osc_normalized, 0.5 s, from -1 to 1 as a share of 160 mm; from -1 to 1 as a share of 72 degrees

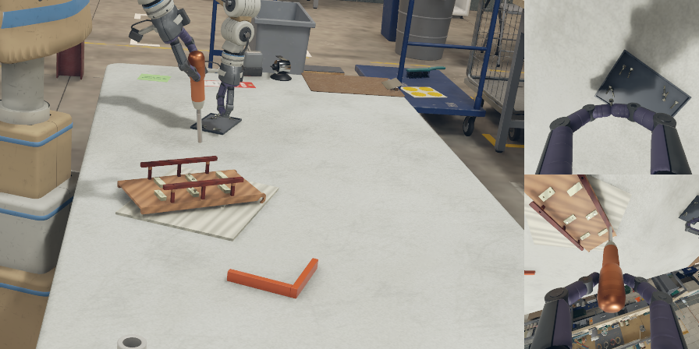R 472 -110 283, 42 37 -83, -25 93 28, 29, tips 0 -24 145, 0 22 146. L 406 338 41, -8 -6 -100, -53 85 -1, 0, tips 0 7 128, 0 -7 129. Base. Camera 1026 -1787 739, -21 91 -36, 96 26 9

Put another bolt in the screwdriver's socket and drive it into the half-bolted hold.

[-0.172, 0.424, -0.112, 0.213, -0.031, 0.069, 0.77, 0.000, 0.000, 0.000, 0.000, 0.000, 0.000, 0.034, -0.539, 0.040, -0.243, 0.190, 0.701, 1.00, 0.000, 0.004, 0.006, 0.000, 0.000, 0.000, 0.000, 0.000, 0.000]
